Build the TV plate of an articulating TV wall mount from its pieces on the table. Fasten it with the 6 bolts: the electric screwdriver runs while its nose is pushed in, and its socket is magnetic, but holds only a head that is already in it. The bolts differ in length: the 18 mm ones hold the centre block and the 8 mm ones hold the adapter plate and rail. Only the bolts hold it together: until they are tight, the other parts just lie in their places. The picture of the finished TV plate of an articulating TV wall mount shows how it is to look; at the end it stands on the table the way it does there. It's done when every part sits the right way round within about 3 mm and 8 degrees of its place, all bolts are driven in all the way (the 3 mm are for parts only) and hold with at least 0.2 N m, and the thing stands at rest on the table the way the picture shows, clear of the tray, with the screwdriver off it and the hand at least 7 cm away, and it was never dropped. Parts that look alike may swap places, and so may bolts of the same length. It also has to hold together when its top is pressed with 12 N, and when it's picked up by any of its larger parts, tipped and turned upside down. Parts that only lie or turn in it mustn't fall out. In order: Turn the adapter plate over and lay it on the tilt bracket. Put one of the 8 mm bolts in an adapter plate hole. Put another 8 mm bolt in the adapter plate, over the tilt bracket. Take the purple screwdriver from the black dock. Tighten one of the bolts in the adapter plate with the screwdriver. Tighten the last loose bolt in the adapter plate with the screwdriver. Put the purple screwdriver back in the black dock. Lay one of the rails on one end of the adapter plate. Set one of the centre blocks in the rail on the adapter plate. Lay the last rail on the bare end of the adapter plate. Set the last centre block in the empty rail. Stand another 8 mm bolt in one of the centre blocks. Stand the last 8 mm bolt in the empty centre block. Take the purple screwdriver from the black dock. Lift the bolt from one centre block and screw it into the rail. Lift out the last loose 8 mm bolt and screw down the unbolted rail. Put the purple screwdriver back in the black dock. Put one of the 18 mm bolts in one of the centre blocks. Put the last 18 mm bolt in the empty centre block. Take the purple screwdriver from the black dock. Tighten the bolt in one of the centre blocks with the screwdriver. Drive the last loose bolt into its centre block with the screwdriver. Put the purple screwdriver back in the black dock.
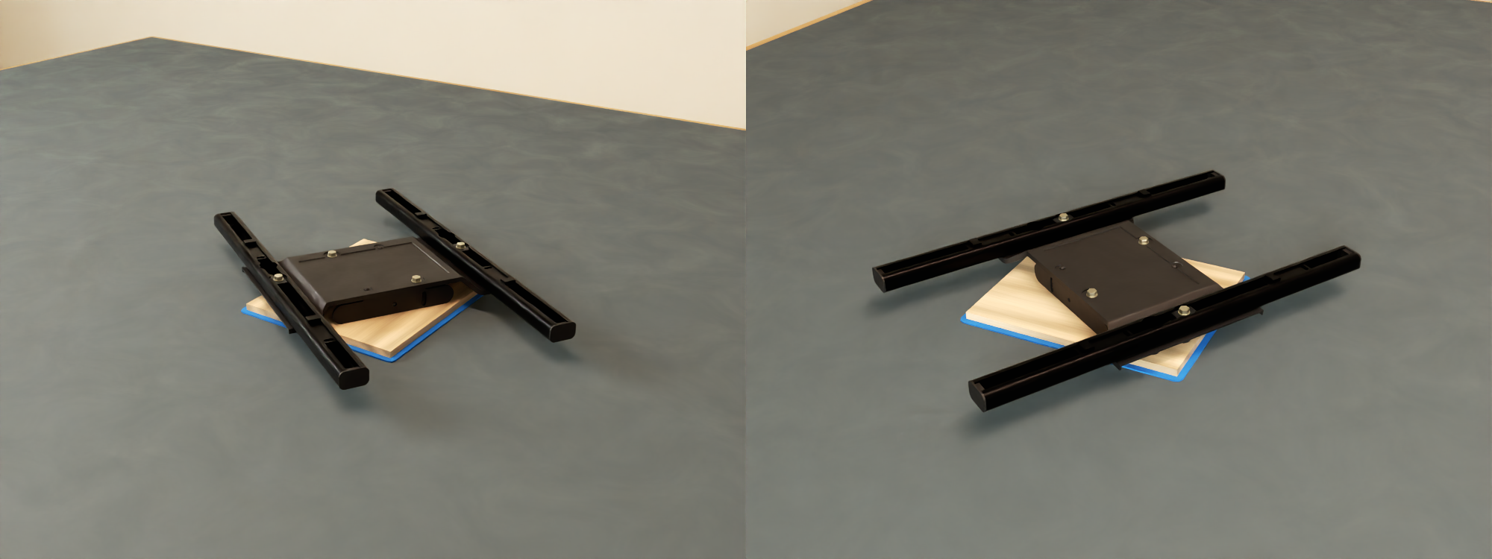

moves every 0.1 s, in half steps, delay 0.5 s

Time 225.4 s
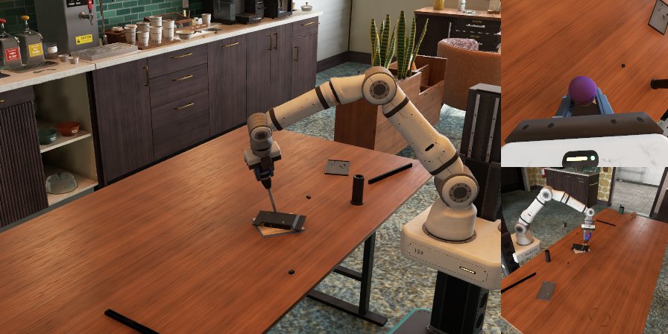C523 R512696694508590543593477529037e593608660

R523480484514500520500
R528482481516500523500
R531484478517500525500
R530488480515500521500
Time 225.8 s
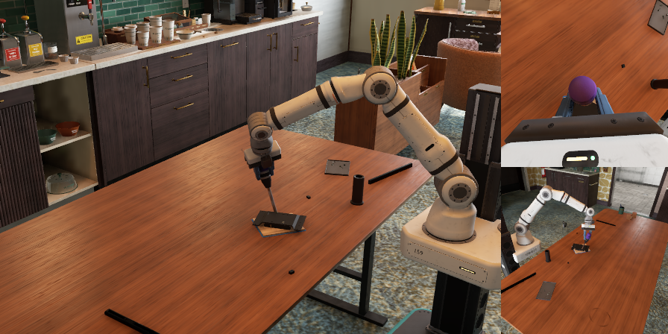C523 R513694694506589545594479528037e595607659

R525488480513500518500
R517492486509502513500
R510496490507502510500
R507496495
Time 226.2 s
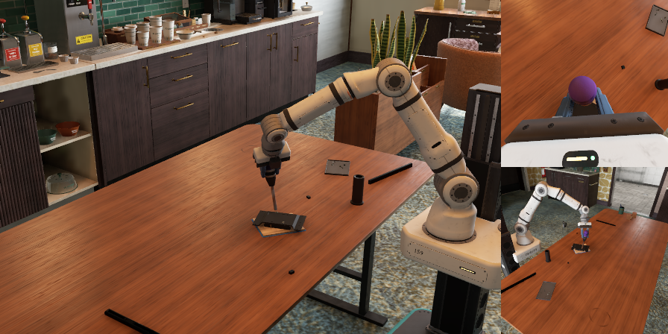C523 R517692691495585553596489527037e602601656

hold
hold
R500500500
hold
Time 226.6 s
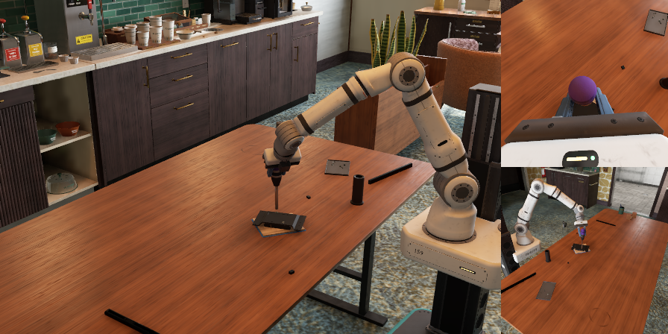C523 R521690687485578560597499525037e610596653

R500498500501500502500
hold
hold
hold
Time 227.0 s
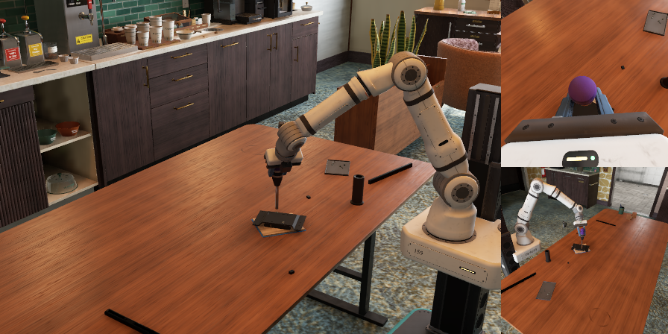C523 R522690687485578561597499526037e610596653

hold
hold
hold
hold
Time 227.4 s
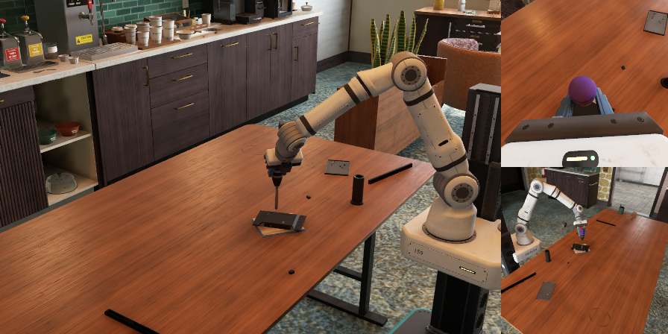C523 R522690687484578561597500526037e611596653

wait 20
R502502499
R502504499
R502508499
R502508499
R502508499
R500506500
R500506500
R500504500
R500506500
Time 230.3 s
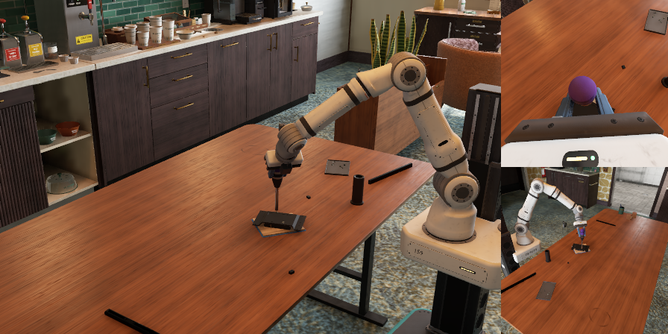C523 R522691687484578561597500526037e610596653

R501506502
R501506502
hold
hold
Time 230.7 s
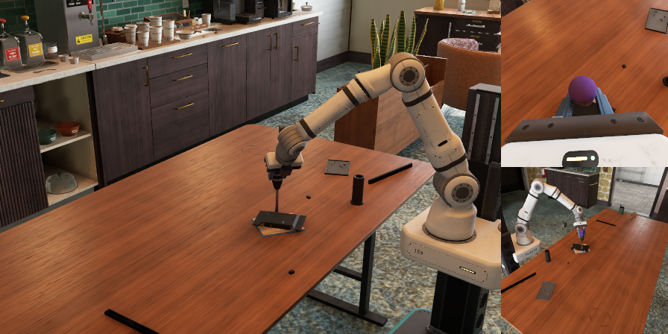C523 R522693687484577561597500526037e609597652

hold
hold
hold
hold
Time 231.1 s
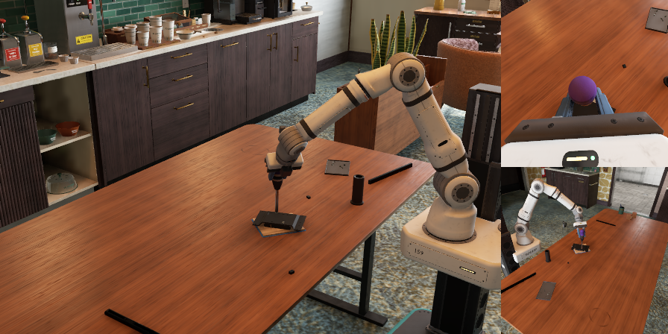C523 R522693687484578561597500526037e609597653

hold
hold
R503504501
hold
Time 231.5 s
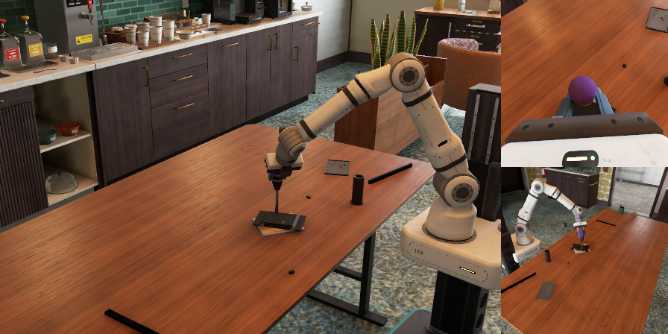C523 R522693687484578561597500526037e609597653

hold
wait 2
R503506501
hold
R501504502
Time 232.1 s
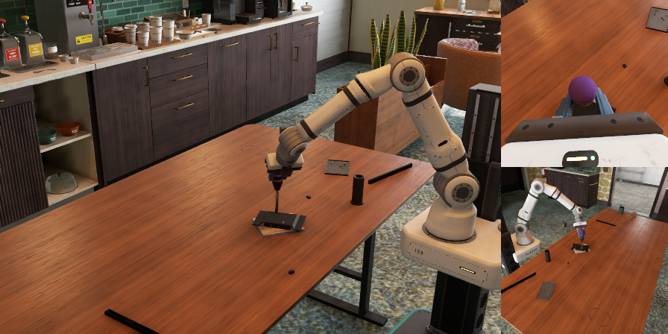C523 R522693687483577561597501526037e609597653

hold
hold
hold
hold
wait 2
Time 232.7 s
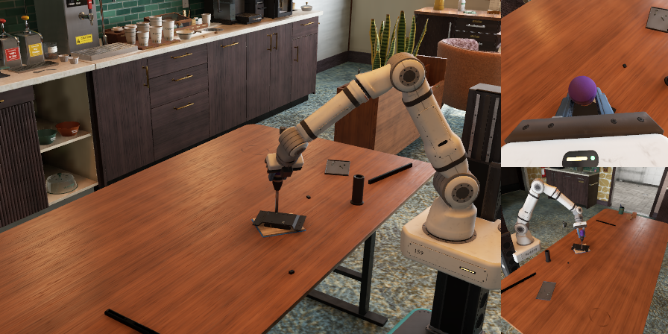C523 R522693687483577561597501526037e609597652

hold
hold
R503506501
hold
hold
hold
R501506502
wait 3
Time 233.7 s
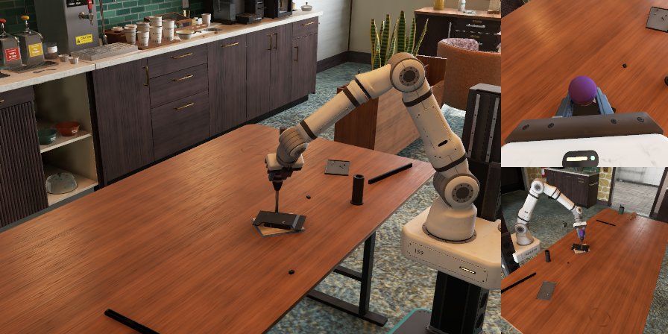C523 R522694687483577561597501526037e609597652

hold
R503506501
hold
hold
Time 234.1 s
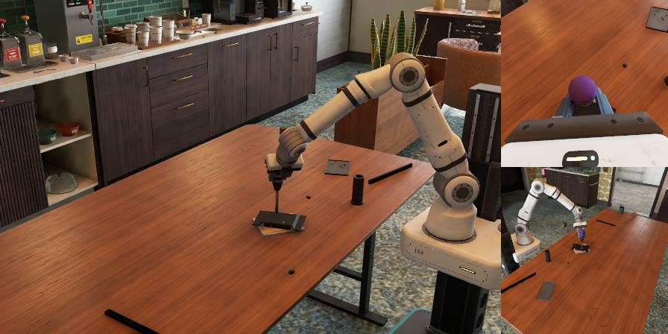C523 R522694687483577561597501526037e609597652

R501506502
hold
hold
hold
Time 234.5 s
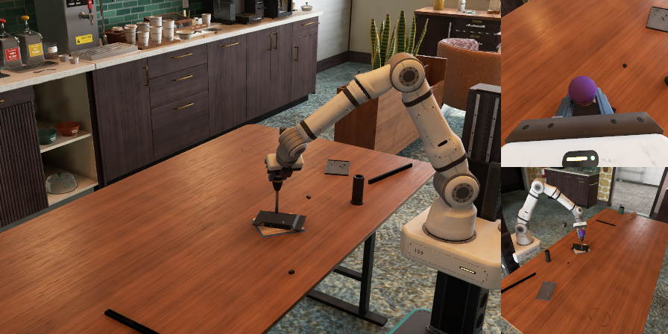C523 R522694687483577561597501526037e609597652

R503506501
hold
hold
R501506502
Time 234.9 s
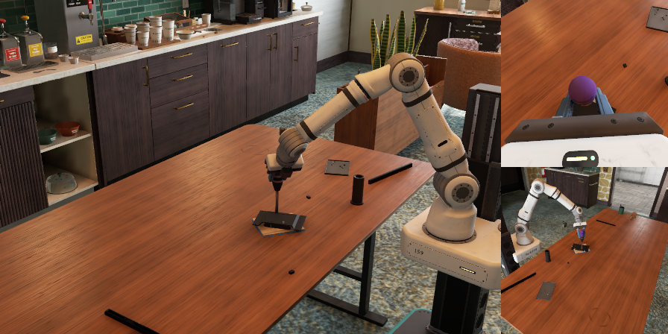C523 R522694687483577561597501526037e609597652

hold
hold
R503506501
hold
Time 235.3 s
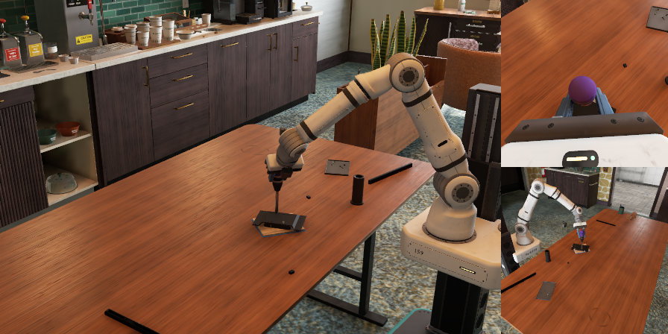C523 R522694687483577561597501526037e609597652

hold
R501506502
hold
hold
